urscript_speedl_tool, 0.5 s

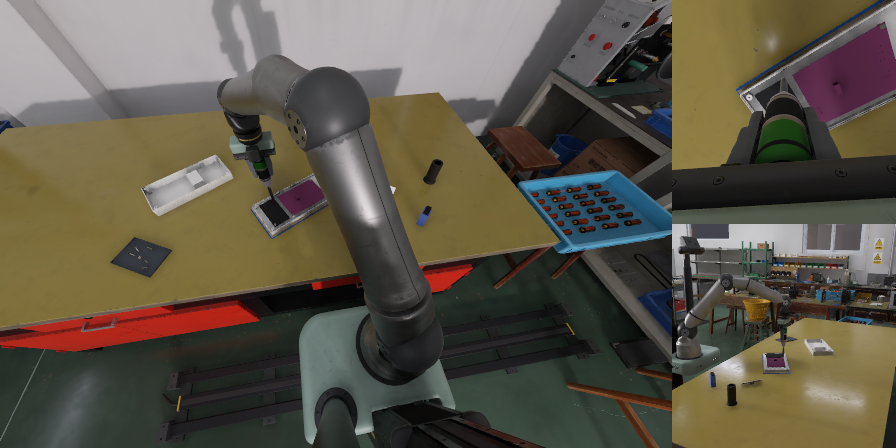R -227 490 521, 1 100 -1, 98 -1 21, 37. Base. Camera 643, 0 83 55, 100 0 0

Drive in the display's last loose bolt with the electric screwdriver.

speedl(in_tool([0.000, -0.002, -0.021, 0.00, 0.00, -0.02]), a=5)
rq_move(192)
set_base([0.000, 0.000, 0.000])
